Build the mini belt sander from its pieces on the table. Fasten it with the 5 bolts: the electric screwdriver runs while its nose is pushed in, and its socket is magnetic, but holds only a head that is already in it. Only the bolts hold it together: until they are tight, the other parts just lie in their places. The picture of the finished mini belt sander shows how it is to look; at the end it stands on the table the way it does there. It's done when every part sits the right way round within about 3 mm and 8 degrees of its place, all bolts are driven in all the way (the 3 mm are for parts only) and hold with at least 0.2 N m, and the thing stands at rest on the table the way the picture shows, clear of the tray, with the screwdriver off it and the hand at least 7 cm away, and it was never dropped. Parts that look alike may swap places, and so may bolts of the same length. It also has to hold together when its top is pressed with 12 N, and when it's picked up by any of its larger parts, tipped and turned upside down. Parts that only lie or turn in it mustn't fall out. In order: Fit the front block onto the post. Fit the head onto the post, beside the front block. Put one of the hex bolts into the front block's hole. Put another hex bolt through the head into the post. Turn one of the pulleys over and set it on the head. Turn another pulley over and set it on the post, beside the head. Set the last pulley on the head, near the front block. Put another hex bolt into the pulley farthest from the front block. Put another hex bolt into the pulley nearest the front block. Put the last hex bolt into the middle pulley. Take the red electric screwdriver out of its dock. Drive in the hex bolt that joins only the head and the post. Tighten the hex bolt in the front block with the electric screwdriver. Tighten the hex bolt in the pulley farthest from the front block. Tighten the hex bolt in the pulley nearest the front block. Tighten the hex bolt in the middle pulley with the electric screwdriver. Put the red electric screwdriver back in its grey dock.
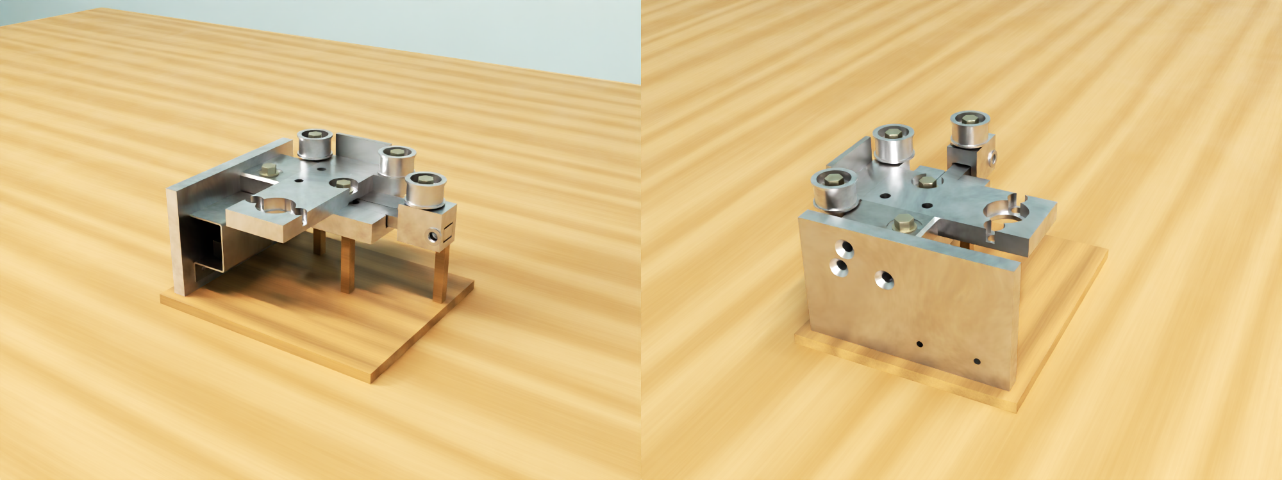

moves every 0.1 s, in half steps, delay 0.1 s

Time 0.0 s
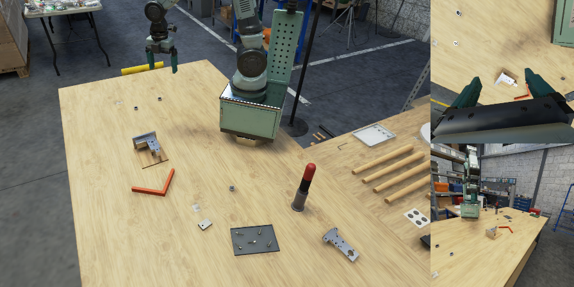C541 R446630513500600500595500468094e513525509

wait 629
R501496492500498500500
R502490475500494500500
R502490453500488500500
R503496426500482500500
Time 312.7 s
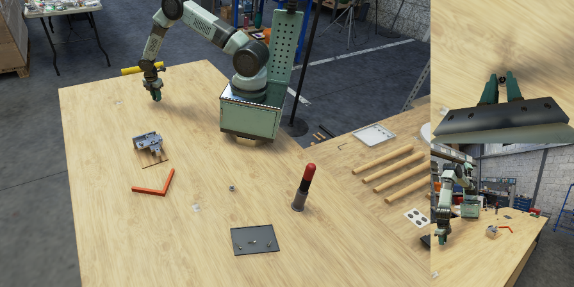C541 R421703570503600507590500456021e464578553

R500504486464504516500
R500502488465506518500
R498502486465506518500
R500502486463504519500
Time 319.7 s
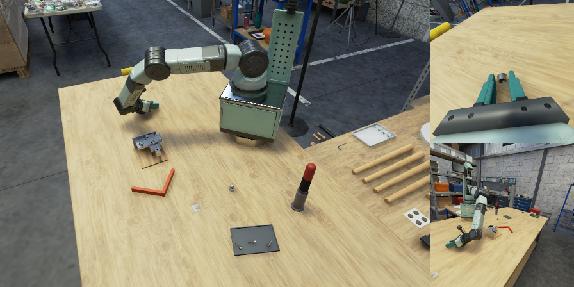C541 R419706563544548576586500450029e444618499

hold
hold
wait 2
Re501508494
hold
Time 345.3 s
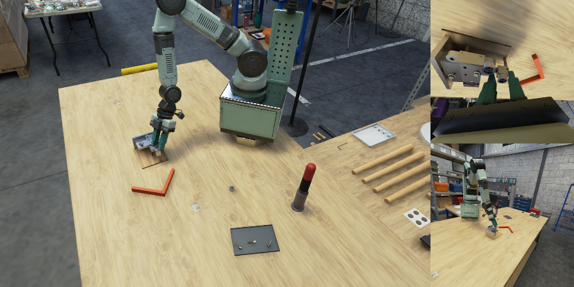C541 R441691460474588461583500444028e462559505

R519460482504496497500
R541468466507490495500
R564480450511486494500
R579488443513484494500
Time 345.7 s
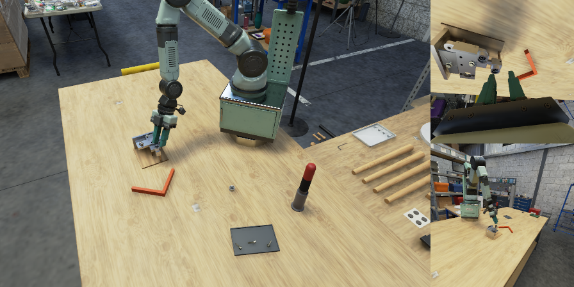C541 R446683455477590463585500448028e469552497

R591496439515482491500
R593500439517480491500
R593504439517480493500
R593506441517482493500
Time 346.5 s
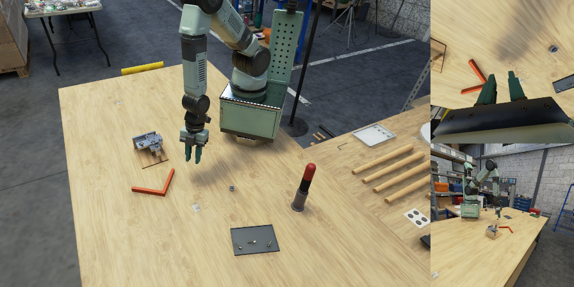C541 R485685431494598481596500472028e496549458

R596524459516482497500
R593530463516482497500
R588540468516482497500
R581550474514484498500
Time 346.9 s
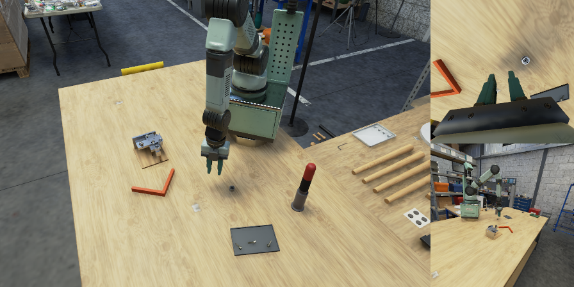C541 R504691422499600492599500485028e513554443

R566554482512488498500
R545554490508492499500
R524544496504496499500
R512532498
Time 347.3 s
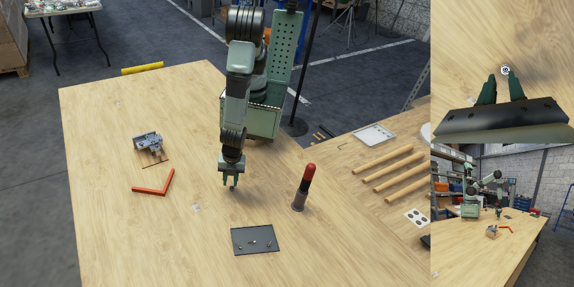C541 R517702419500600500600500493028e520564433

R504516497
hold
hold
hold
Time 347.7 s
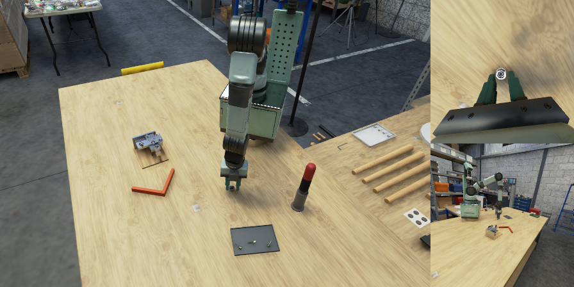C541 R517705419500600500600500493028e520566432

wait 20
R498504500
R498508498
R498510498
R500512498
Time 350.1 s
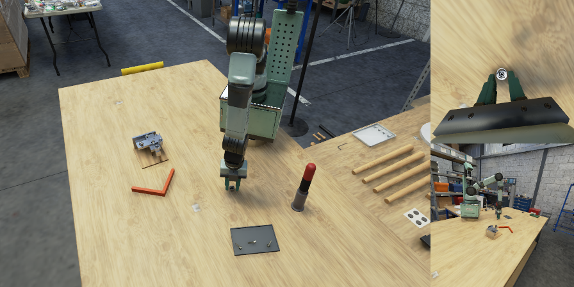C541 R517706418500600500600500493028e520567431

R500510500
R500508500
R500504500500500500472
hold
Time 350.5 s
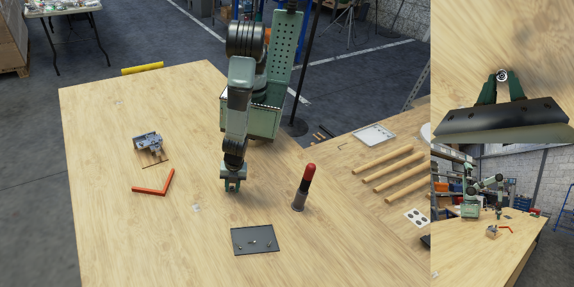C541 R517708418500600500600500493028e519568431

hold
hold
hold
hold
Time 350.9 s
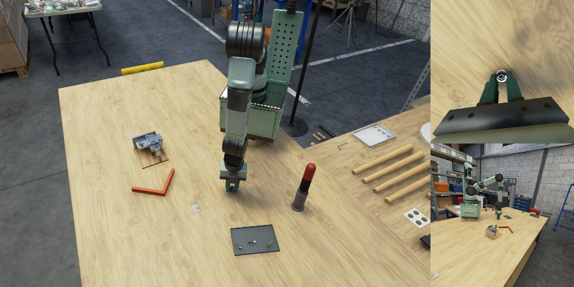C541 R517708418500600500600500493021e520569431

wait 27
R500498500
R500484498
R500468498
R492452499500496502500
R478440504500492502500
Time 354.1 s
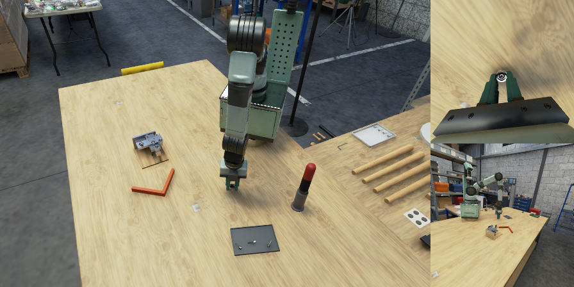C541 R516702418500600500600500494021e521563434

R453436508500486500500
R427438513500480498500
R410448522502474500500
R403460527502472500500
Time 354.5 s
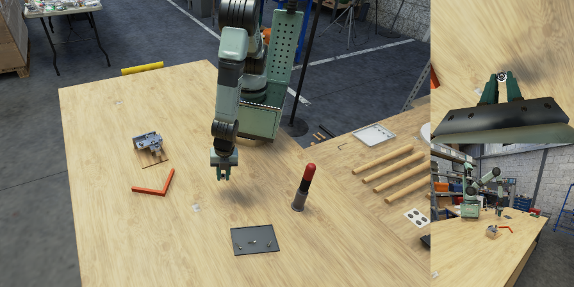C541 R503689421500600500600500508021e512553444

R400470534500470500500
R403476537500470500500
R404480543500470500500
R405484547500470500500
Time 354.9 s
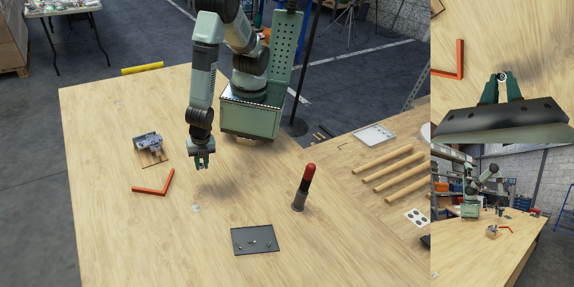C541 R483684429500600500596500529021e497549456

R410488552500470502500
R413492560500470502500
R418496565500472500500
R423498570500472500500
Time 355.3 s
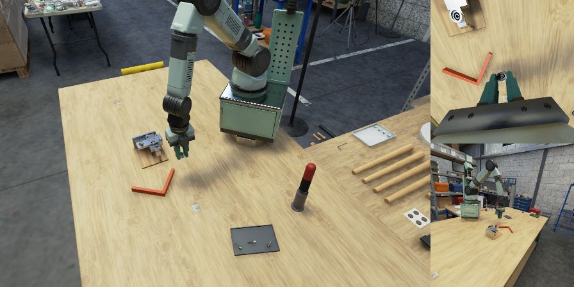C541 R465682442500600500587500549021e485549469

R426500576500470500500
R433502581500470500500
R434504585500472500500
R436504584500472502500
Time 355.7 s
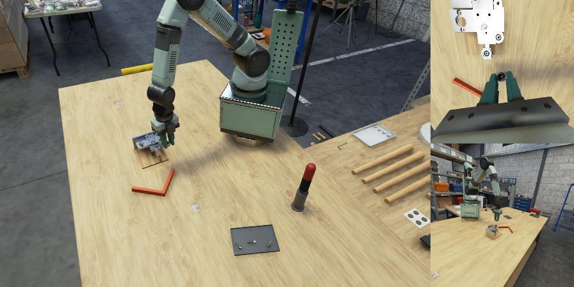C541 R450682458500600500575500567021e475550484

R442508585500472502500
R452512584500474500500
R461514576500478500500
R468514562500482500500
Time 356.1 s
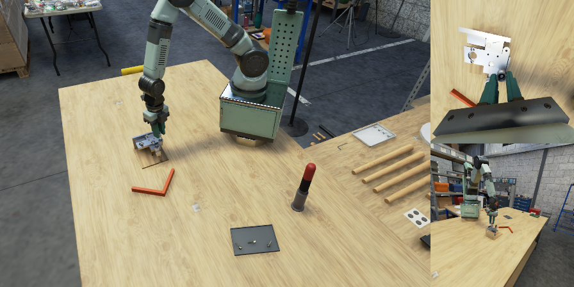C541 R440685476500600500561500579021e468553499

R481516542500488500500
R489516528500492502500
hold
R499504504
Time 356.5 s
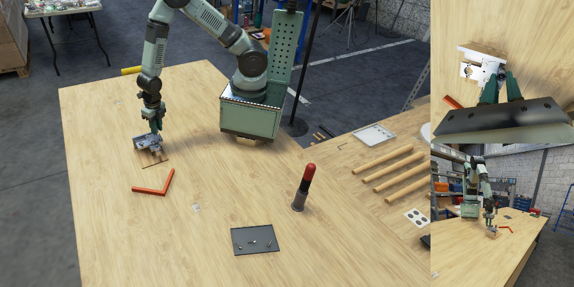C541 R437687483499600500555501583021e466555503

R500500500
hold
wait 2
R500500500500500498500
hold
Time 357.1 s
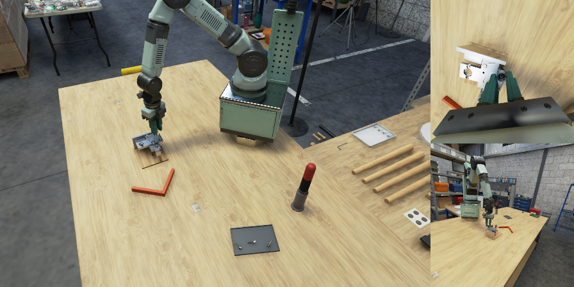C541 R437687483499600500555501583021e466555503

hold
R500500500
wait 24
R500504498
R500508498
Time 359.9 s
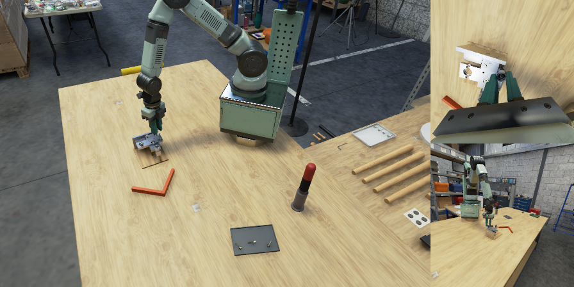C541 R437688482500600500555500583021e465555503

R500510500
R500510500
R500512500
R500512498
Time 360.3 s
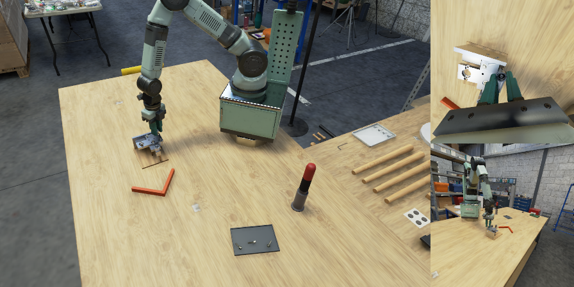C541 R437690482500600500555500583021e464557503

R500510500
R500508500
hold
R500502500
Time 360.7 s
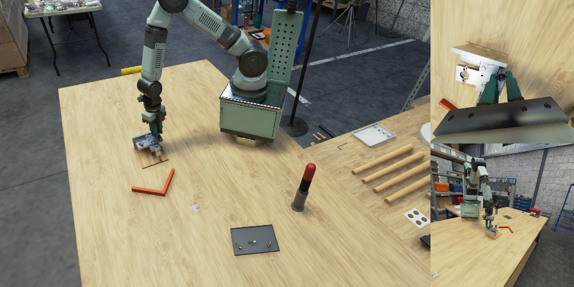C541 R437692482500600500555500583021e463558502

R500500500500500500514
R500500500500500500507
hold
hold
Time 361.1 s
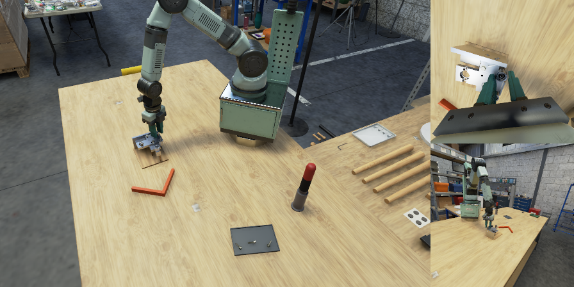C541 R437692482500600500555500583028e463558502

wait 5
Re499500504
hold
hold
hold
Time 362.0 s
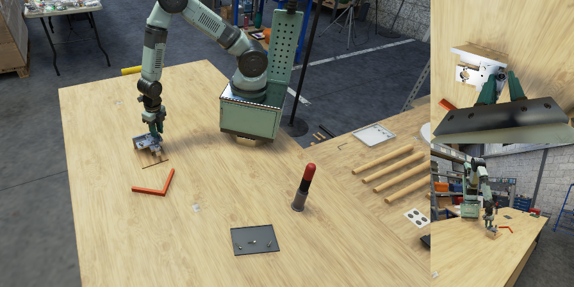C541 R437692482500600500555500583028e463558502

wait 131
R500488500
R502472498
R506466477500502500500
R513470449500504500500
R525478421500506500500
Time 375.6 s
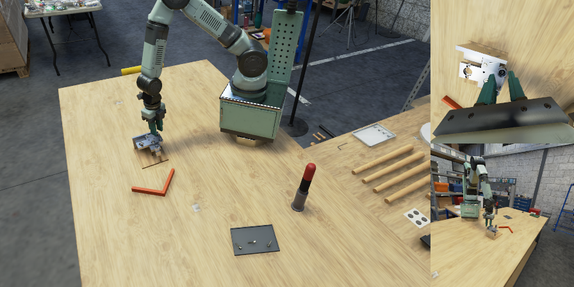C541 R438687479499600500556500583028e466554501

R534484405502506500500
R541490397502508500500
R543494397500508500496
R546496394498508500500
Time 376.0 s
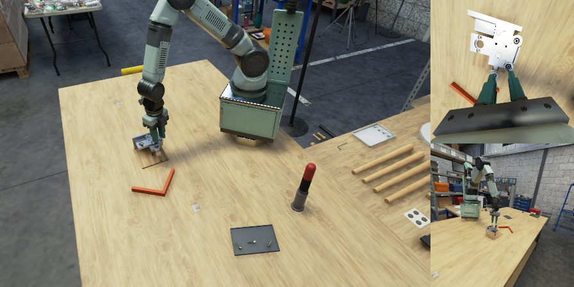C541 R445684460499600501560500580028e471553486

R549498396500506500500
R550500402500506500500
R550500404500506500500
R554502403500508500500
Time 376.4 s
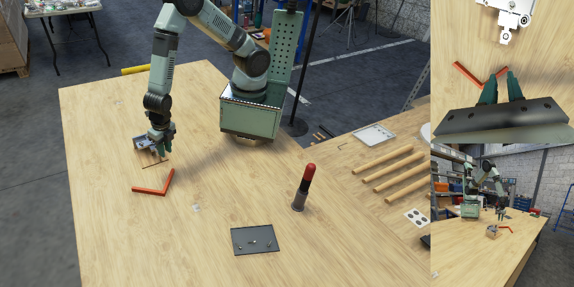C541 R454683438499600501564500577024e477554471

R558502400500508500496
R560502402498506500500
R561502408500506498492
R563506410500506498500
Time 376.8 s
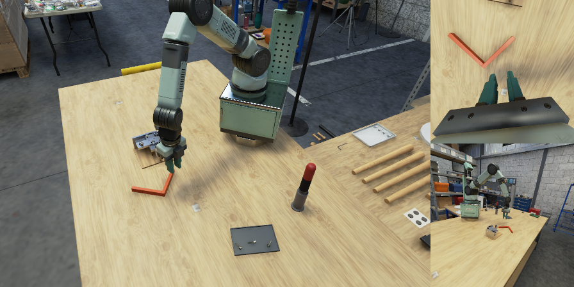C541 R466683418499600500568500573016e484557458

R566512411500508500500
R568512411498506500500
R570512414500506500500
R571514416500506500500
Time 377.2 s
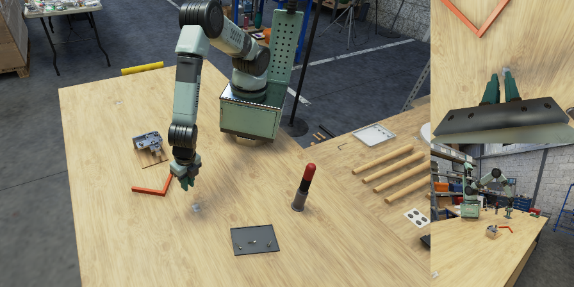C541 R480686399500600500571500570016e493563445

R577516417500506500500
R576518422498508500500
R578518421498508500500
R578522425500506500500
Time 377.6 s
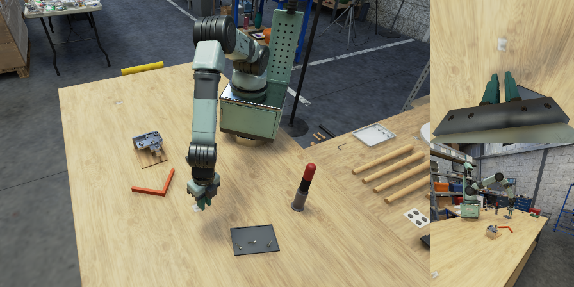C541 R496689382500600500575500566016e503571434

R579526427500506500500
R577530432498506500500
R575534440498506500500
R564540450
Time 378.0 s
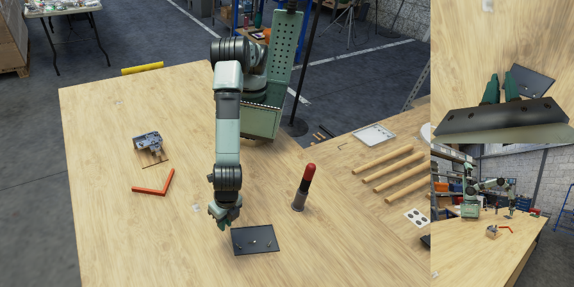C541 R512695366500600500578500563016e514582425

R548542463500504500500
R530538476
R518532489
R505520495
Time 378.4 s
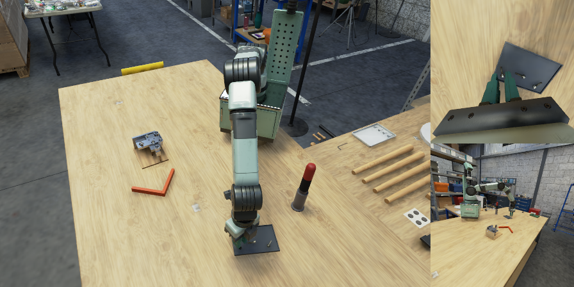C541 R521703360500600501579500561016e519592421

hold
hold
hold
hold
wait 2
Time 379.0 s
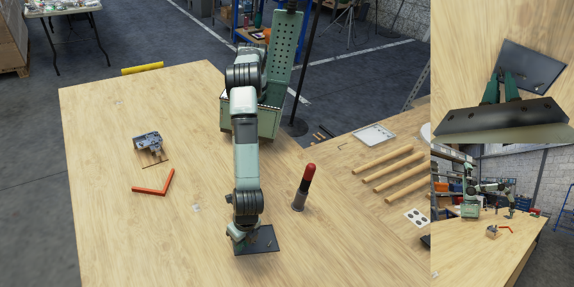C541 R521705359500600500579500561016e520592421

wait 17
R498504500
R498508498500500498500
R498512498
R500512500
R500510500
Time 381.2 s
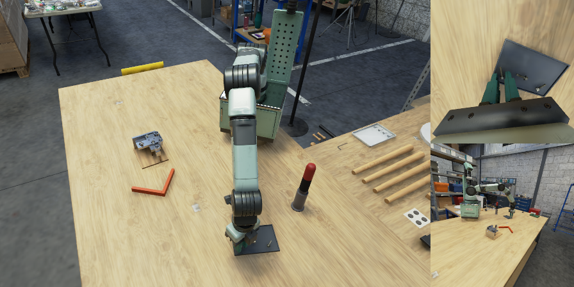C541 R521706359501600500579499561016e519594420

R500506500
R500504500498500500484
hold
R500500500500500500500
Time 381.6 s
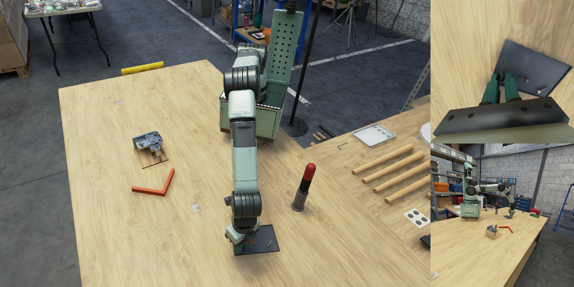C541 R521708359500600500579500561016e519594420

hold
hold
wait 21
R500492500
R500478500
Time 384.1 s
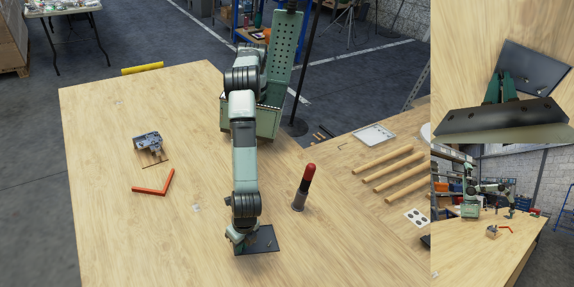C541 R521708359500600500579500561011e519594420

R496466511500498500500
R486466535500494500500
R474472559500490500500
R466486583500488500500
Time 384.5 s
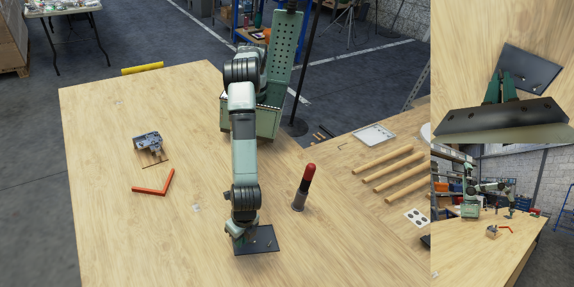C541 R519701364500600499577500563011e516584424

R464500598500484498500
R469512601500484498500
R477520587502486500500
R485530564502490500500
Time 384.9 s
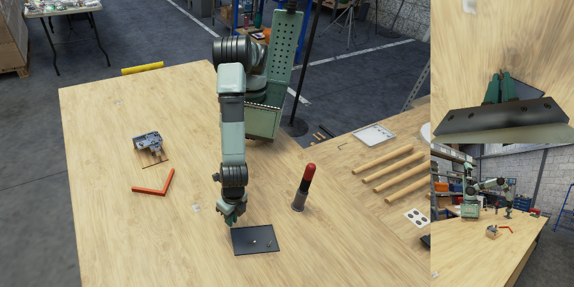C541 R513702383501600499570500571011e510575430

R492530536
R495526517500498500500
R496518503
R500510498
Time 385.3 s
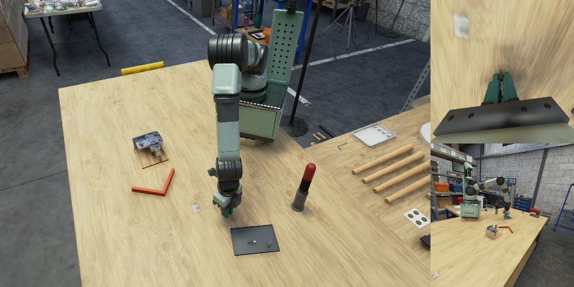C541 R511707390501600499568499574011e509577429

R500506498500500500515
R500502500500500500506
hold
hold
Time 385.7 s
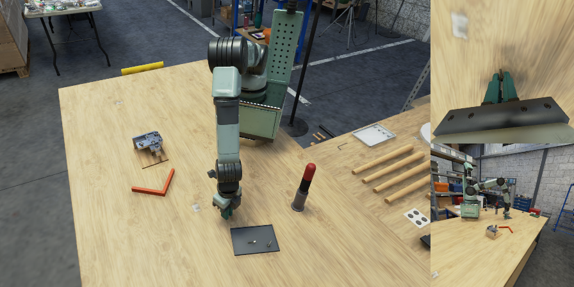C541 R511708390501600499568500574017e509578429

hold
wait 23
R500500500502500502500
R500500500505500507500
R500498500510500512500
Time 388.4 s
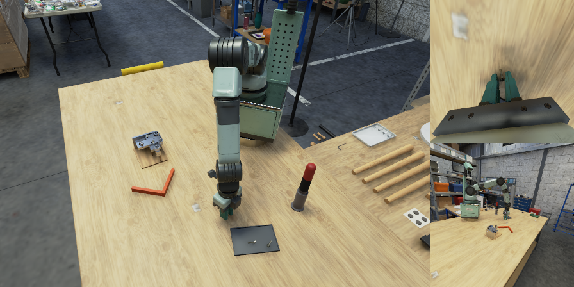C541 R511708390499600501568500573017e510578428

R500496502518500519500
R498494500523500524500
R498494500525498528500
R498494500526498530500
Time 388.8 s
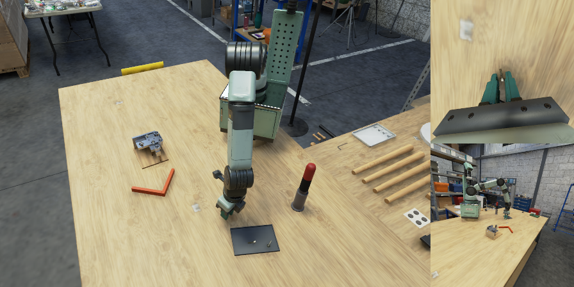C541 R511707390484597516568499574017e523581424

R498496502526500530500
R498496502525500528500
R498496502525500528500
R498498502526498530500
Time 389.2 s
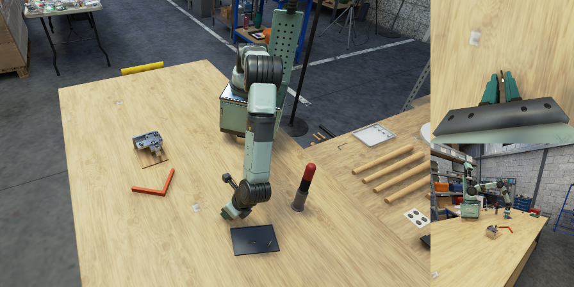C541 R510706391465588533568499574017e534589420

R498498502526498530500
R498498500525500528500
R498498500525500528500
R498500502526498530500
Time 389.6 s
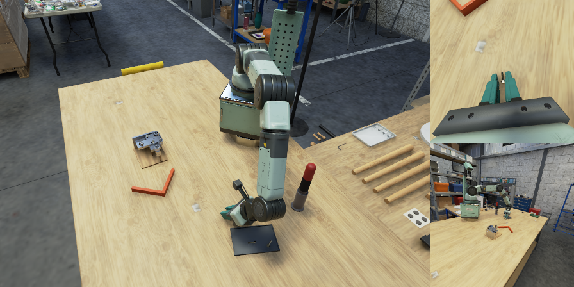C541 R510706391448571548567499574017e543604418

R498502502523498528500
R498502500520500523500
R498502500516500520500
R500500502511500514500
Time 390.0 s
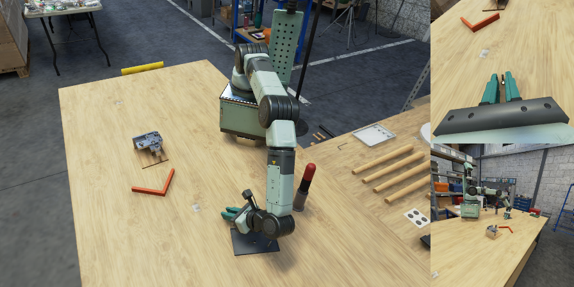C541 R510706391437553557567500574017e547619417

R500500502508500509500
R498500500505500505500
R498502500
hold
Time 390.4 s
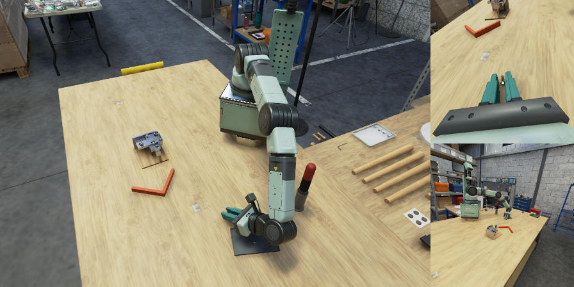C541 R510706391435548559567500574017e548624418

hold
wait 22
R500500500502500502500
hold
R502500500500500502483
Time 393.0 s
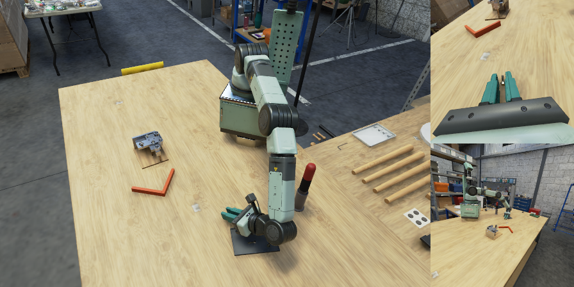C541 R510706391435547559567500574017e548625418

hold
hold
hold
hold
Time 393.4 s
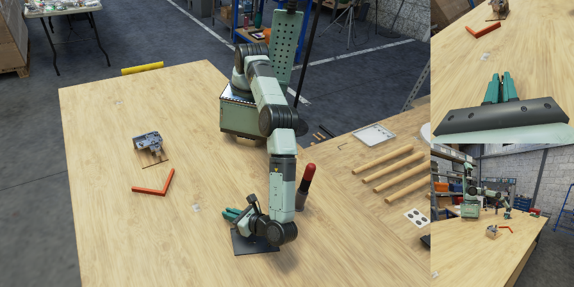C541 R510706391434547559567500574011e548625418

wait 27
R500494500
R500480500
R494458501500498498500
R484440503497498494500
R465432510492500489500
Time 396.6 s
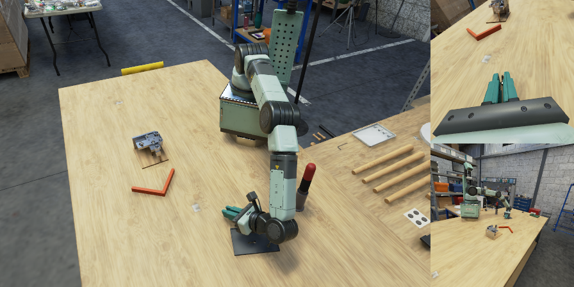C541 R509700391434548558566500575011e548614417

R441432523485500482500
R421438534480498477500
R416452539479496473500
R412464542477496472500
